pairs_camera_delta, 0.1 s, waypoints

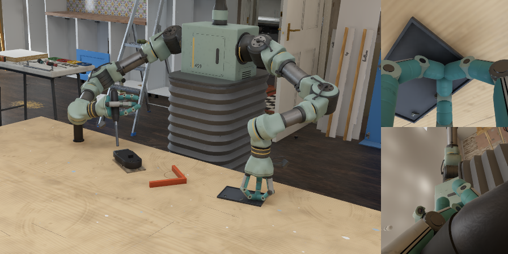R -218 -92 1902, 95 -16 -27, 30 18 94, 26, tips 0 27 134, 13 12 155, -17 7 153. L 214 232 1609, -4 96 28, 73 22 -65, 0, tips 0 7 132, 6 -4 133, -7 -4 133. Base. Camera 689, 3 -96 -29

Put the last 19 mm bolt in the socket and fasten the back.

R: position x=+0 y=+0 z=+0 rotation rx=+0.2 ry=+0.1 rz=+0.4 grip=+4 thumb thumb_x=+4 thumb_y=+8 thumb_z=-7 index index_x=+0 index_y=-4 index_z=+0 middle middle_x=+0 middle_y=-2 middle_z=+1 | L: position x=+2 y=-10 z=+2 rotation rx=+0.1 ry=+0.0 rz=+0.0 grip=+8 thumb thumb_x=+0 thumb_y=+5 thumb_z=+0 index index_x=+5 index_y=-3 index_z=+0 middle middle_x=-4 middle_y=-2 middle_z=+0 | base forward=+0 left=+0 turn_left=+0.0
